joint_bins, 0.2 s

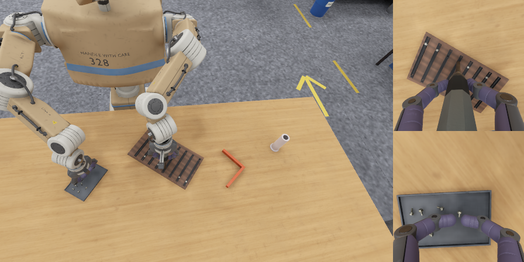R joints 100 1 -128 61 -67 26 14, 463 -180 773, -8 -9 -99, -73 68 0, 6, tips 0 -11 130, 0 11 131. L joints 119 -4 -134 60 -63 45 -125, 494 140 909, -2 1 -100, -16 -99 -1, 23, tips 0 19 145, 0 -21 146. Torso joints 421. Base. Camera 785 117 1637, -46 21 -86, 20 97 12

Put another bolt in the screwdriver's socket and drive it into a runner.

128 128 128 128 128 128 128 12 128 128 128 128 128 128 126 128 128 128 129 126 129 16 128 128 128 128 128 128 128 128 128 128
